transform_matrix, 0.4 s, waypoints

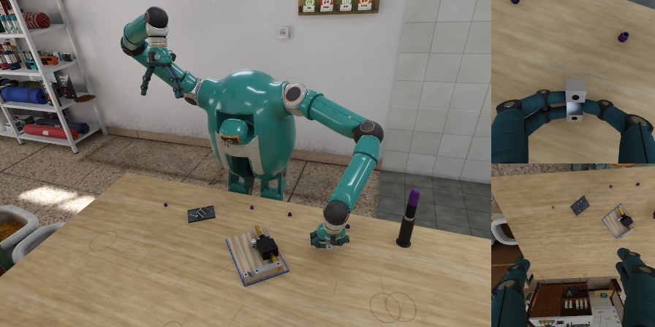R 344 -160 542, 26 0 -96, 0 100 0, 126, tips 0 -75 146, 12 74 147, -12 74 147. L 378 435 36, -35 -13 -93, -30 95 -2, 16, tips 0 19 130, 12 -15 130, -12 -14 130. Base. Camera 1221 555 906, -77 -37 -53, -38 92 -9
right matrix: -0.965 0.000 0.263 0.344 0.001 1.000 0.003 -0.160 -0.263 0.004 -0.965 0.542; gripper: 0.126; thumb: 0.000 -0.075 0.146; index: 0.012 0.074 0.147; middle: -0.012 0.074 0.147
left matrix: -0.887 -0.300 -0.352 0.378 -0.272 0.954 -0.128 0.435 0.374 -0.018 -0.927 0.036; gripper: 0.016; thumb: 0.000 0.019 0.130; index: 0.012 -0.015 0.130; middle: -0.012 -0.014 0.130
base: 0.000 0.000 0.000

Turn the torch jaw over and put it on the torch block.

right matrix: -0.965 0.000 0.263 0.343 0.001 1.000 0.004 -0.160 -0.263 0.004 -0.965 0.542
left matrix: -0.596 -0.730 -0.335 0.383 -0.617 0.683 -0.391 0.430 0.514 -0.026 -0.858 0.037; gripper: 0.001; thumb: 0.000 0.013 0.127; index: 0.012 -0.010 0.128; middle: -0.012 -0.008 0.128
